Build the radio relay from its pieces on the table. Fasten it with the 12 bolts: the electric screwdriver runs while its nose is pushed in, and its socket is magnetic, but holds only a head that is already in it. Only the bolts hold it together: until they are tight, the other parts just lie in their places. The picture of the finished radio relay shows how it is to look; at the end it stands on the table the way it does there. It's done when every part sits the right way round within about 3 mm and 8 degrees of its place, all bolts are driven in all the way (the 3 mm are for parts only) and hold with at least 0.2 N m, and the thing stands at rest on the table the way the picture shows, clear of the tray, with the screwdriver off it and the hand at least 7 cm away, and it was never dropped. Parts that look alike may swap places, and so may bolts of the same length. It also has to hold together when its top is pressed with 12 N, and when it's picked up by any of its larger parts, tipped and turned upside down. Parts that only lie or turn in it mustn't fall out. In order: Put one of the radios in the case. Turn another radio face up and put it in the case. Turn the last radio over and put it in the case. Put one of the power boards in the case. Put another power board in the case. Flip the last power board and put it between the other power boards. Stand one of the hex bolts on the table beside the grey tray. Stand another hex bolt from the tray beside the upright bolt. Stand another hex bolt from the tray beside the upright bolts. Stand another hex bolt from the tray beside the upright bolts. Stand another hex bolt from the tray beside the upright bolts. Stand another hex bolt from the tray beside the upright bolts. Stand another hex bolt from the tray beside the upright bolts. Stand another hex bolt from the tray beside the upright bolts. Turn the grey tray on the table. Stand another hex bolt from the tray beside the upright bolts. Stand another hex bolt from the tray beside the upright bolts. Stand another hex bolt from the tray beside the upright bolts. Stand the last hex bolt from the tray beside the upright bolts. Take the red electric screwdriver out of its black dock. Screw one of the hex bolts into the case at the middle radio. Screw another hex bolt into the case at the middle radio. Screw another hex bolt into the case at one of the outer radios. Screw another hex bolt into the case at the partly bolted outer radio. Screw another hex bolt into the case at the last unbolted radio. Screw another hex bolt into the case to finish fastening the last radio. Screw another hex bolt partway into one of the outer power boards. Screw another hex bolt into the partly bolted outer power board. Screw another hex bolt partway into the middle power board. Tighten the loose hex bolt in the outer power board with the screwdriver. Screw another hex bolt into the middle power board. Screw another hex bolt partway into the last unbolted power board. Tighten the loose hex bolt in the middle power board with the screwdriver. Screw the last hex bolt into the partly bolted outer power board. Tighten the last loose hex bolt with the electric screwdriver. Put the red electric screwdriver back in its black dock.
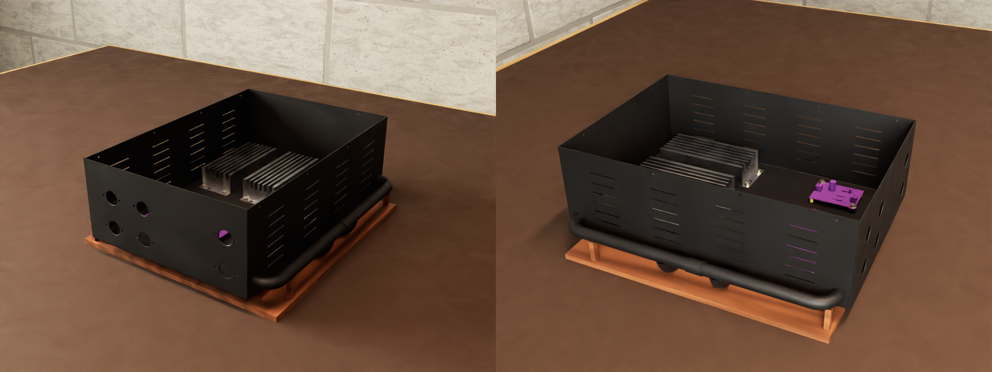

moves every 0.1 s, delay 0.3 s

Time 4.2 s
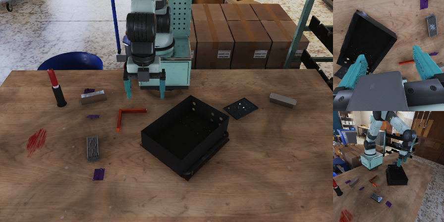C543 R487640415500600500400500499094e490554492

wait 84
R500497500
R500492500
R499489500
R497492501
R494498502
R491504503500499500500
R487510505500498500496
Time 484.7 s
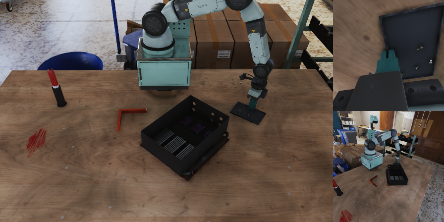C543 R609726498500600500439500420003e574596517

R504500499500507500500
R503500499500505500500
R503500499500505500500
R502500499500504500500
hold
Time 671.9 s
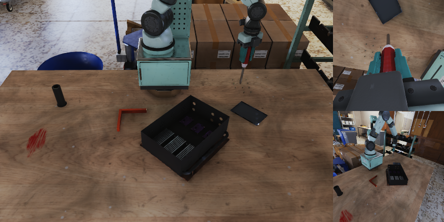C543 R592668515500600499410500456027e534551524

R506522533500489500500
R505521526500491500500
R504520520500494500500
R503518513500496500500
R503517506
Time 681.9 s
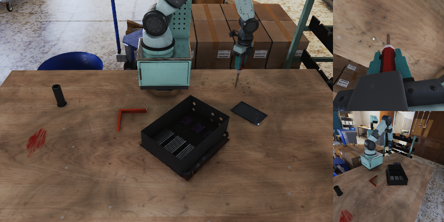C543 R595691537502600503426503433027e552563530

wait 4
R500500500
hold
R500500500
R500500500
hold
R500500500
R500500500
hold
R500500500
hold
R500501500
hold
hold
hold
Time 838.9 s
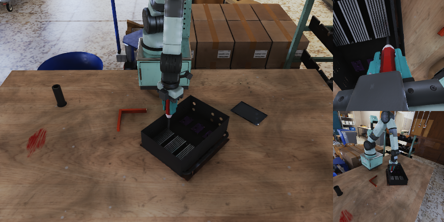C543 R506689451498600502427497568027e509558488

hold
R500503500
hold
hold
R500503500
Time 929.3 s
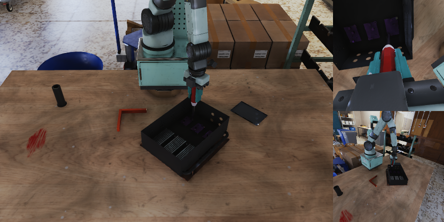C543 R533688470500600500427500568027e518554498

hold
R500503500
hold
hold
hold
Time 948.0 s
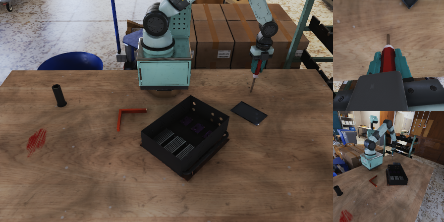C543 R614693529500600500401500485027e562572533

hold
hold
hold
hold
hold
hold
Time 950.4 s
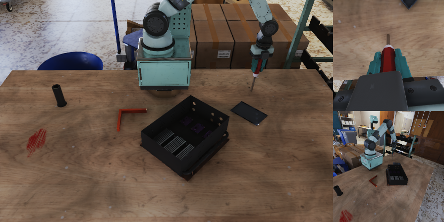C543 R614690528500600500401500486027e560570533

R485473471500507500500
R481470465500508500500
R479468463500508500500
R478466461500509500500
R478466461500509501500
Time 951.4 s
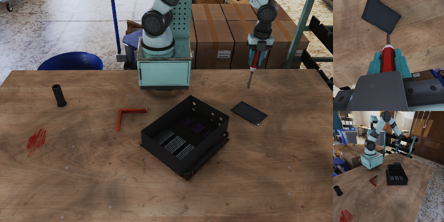C543 R598663499500600500400500510027e538554524

R458496464500512500500
R458497464500512501500
R457499467500512501500
R455500470499513501500
R452502473499513500500
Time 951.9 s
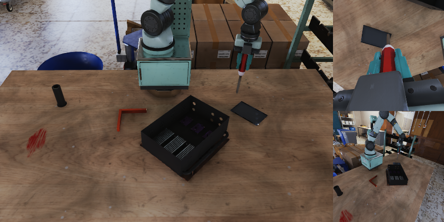C543 R578656480500600500405500530027e527549520

R452504475500513500500
R453506478500513500500
R454507481500512500500
R460509485500510500500
R467511487500508501500
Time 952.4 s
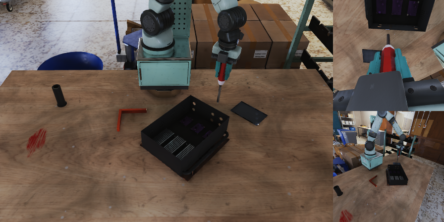C543 R555657465500600500414500550027e519547517

R473516489500507501500
R476522491500506500500
R483527494500505500500
R490530497
R496532499
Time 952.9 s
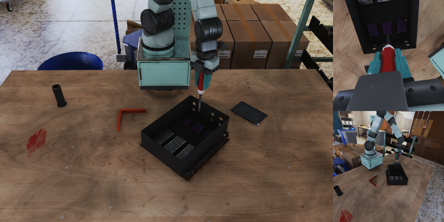C543 R536663457499600500424500565027e515547512

R499532499
R500526500
R501519500
R501510500
R500504500
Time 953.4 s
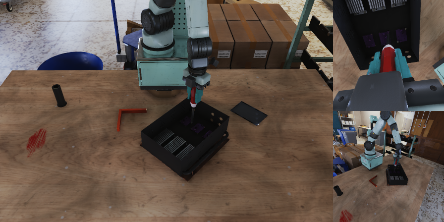C543 R531679455499600500426499568027e519553501

hold
hold
hold
hold
hold
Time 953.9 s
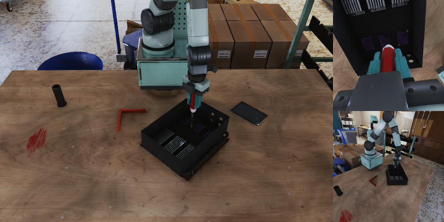C543 R531684455500600500426500568027e521556497

hold
hold
hold
hold
hold
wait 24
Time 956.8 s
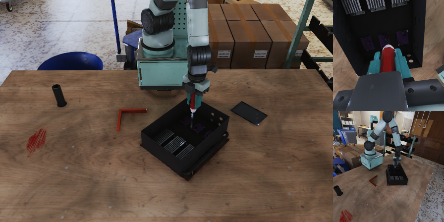C543 R531684455500600500426500568027e521556497

hold
hold
hold
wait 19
R501500500
R501501501
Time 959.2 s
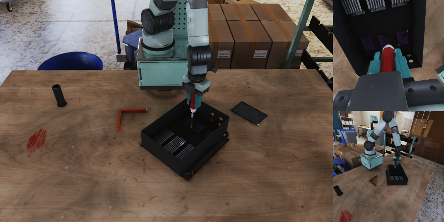C543 R531684455500600500426500568027e521556497

R501502501
hold
hold
hold
hold
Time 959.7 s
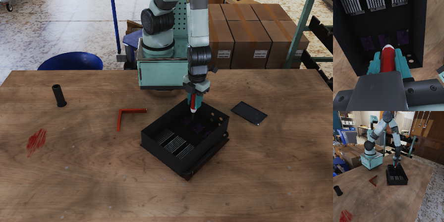C543 R531685456500600500426500568027e521556497

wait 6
R500500500
hold
hold
R500500500
hold
R500501500
hold
hold
R501500500
hold
R500500500
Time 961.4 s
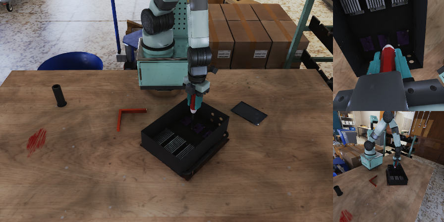C543 R531686456500600500426500568027e522557496

R500500500
hold
R500500500
R500500500
hold
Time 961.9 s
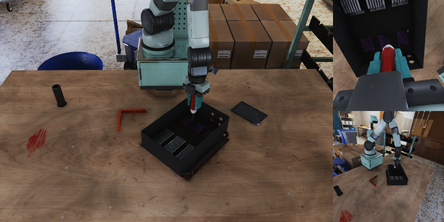C543 R532686456499600500427499568027e522557496

R500500500
R500500500
hold
R500500500
hold
R500500500
R500500500
hold
R500500500
hold
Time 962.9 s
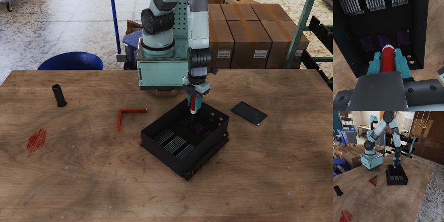C543 R532687456500600500426500568027e522557495

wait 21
R499500500
hold
hold
hold
hold
hold
hold
hold
hold
hold
hold
hold
hold
R499500499
hold
hold
hold
hold
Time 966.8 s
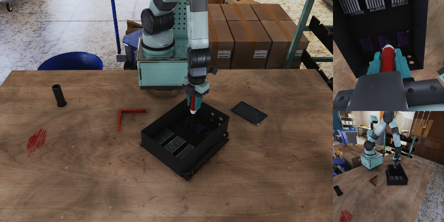C543 R531687456500600500426500568027e522557495

hold
hold
hold
R499500500
hold
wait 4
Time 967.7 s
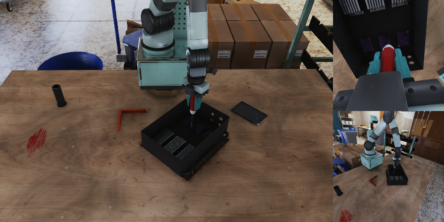C543 R531687456500600500426500568027e521557495

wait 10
R500501500
R500503500
R500504500
R500505500
hold
hold
hold
R499504500
hold
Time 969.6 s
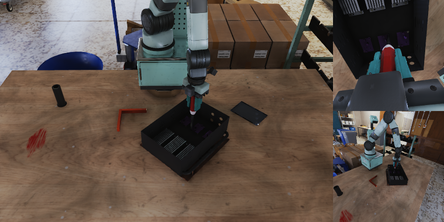C543 R531688455500600500426500568027e522558494

hold
hold
hold
hold
hold
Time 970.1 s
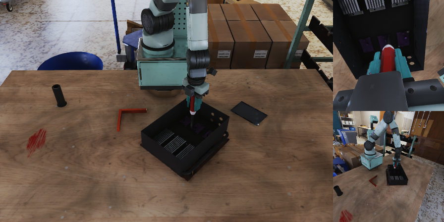C543 R531688455500600501427500568027e521558494

R500502500
R500500500
R500499500
hold
hold
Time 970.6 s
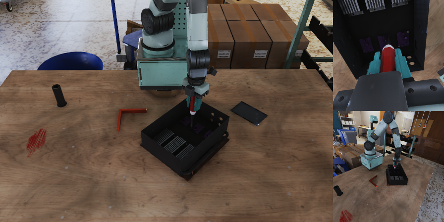C543 R531688455500600501427500568027e521558494

hold
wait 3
R500500500
R500499500
R500497500
R500496500
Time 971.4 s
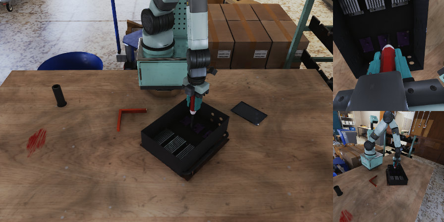C543 R531687455500600500426500568027e521558495

R500495500
hold
R501498500
hold
hold
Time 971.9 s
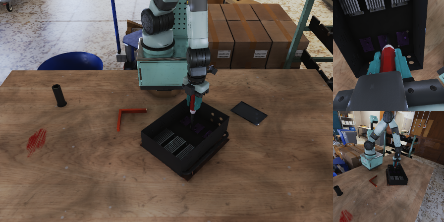C543 R531686455500600500426500568027e521557496

hold
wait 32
R500496500
R500490500
R498487502
R495488504
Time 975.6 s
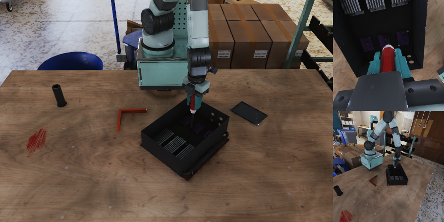C543 R531686456500600500426500568027e521557496

R491491507
R487493511
R485495515
R483497517
R484499516
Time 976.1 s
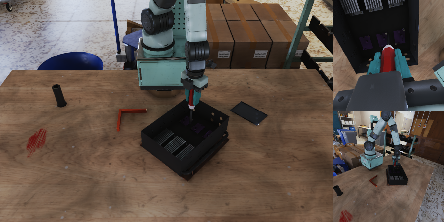C543 R529681458500600500426500568027e519554500

R485501515
R489504511
R492507508
R495509504
R497511501
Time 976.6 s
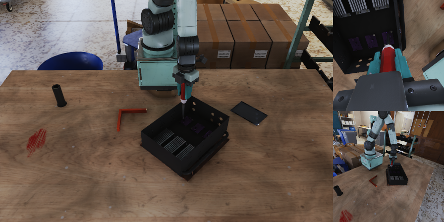C543 R521680466500600500427500568027e514550504

R499510500
hold
hold
hold
hold
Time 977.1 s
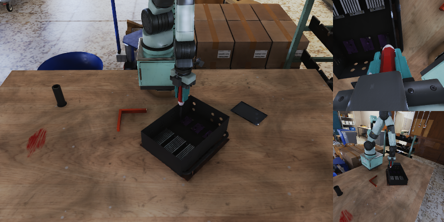C543 R519685467500600500426500568027e514552500

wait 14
R500500500
R500502500
R500503499
R500503499
hold
hold
R500499500
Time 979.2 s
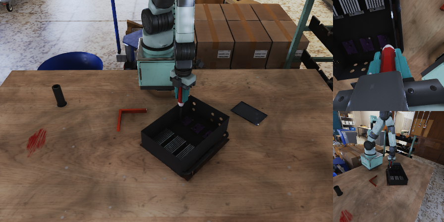C543 R519686467500600500427500568027e514553499

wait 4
R500500500
R500502500
R500503500
R500504500
hold
R500502500
R500502500
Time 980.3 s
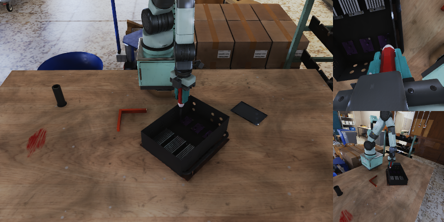C543 R519687467500600500426500568027e514553498

R500503500
hold
hold
hold
R500503500
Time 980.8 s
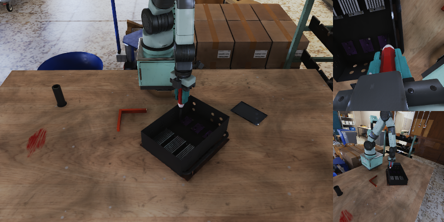C543 R519688467500600500426500568027e514554497

hold
hold
hold
hold
R500503500
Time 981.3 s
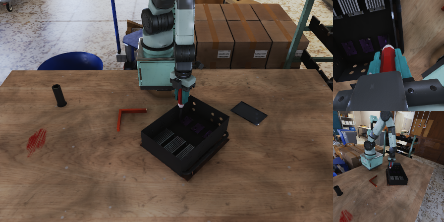C543 R519688467500600500426499568027e515554497

hold
hold
hold
hold
R500503500
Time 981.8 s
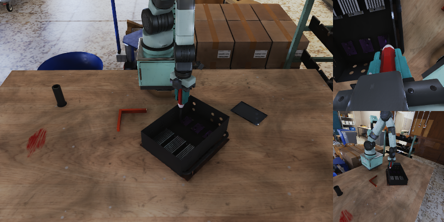C543 R519688467500600500426499568027e515554497

hold
hold
hold
hold
hold
